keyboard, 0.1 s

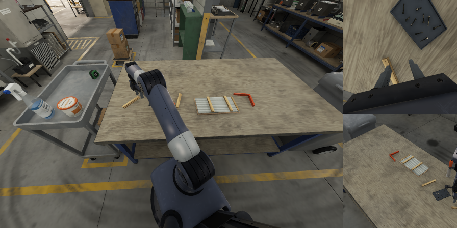R -244 616 652, 0 100 -1, 74 0 -68, 50. Base. Camera 688, 0 80 60, 100 0 0

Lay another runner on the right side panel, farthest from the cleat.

B 7 19 0.0
